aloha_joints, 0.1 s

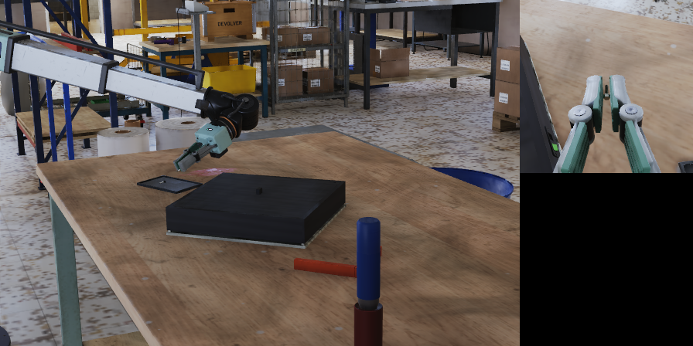R joints 36 76 241 241 -56 -113 -62, 592 -616 100, -85 -31 -42, -34 94 0, 6. Torso joints 685. Base. Camera -29 -2531 583, 38 89 -25, 92 -40 -2
[0.636, 1.333, 0.241, 0.241, -0.975, -1.972, -1.081, 0.06, 0.685, 0.000, 0.000, 0.000]

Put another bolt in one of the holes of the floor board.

[0.635, 1.334, 0.241, 0.241, -0.976, -1.972, -1.080, 0.00, 0.685, -0.001, -0.058, 0.000]
